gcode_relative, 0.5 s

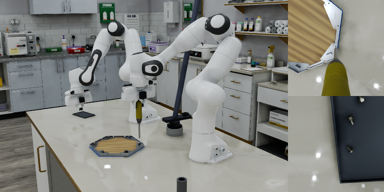R 389 -628 65, -4 19 -98, -97 -24 0, 9. L 260 46 227, 0 1 -100, -99 -13 0, 34. Camera 1062 1658 707, -45 -86 -23, -89 46 -2

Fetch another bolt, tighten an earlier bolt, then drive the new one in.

T1 G91 G1 X-6.7 Y-56.7 Z-17.6 A-9.1 B-2.0 C25.5 S9.6
T2 G91 G1 X0.0 Y-0.2 Z0.0 A0.0 B0.0 C0.0 S27.1
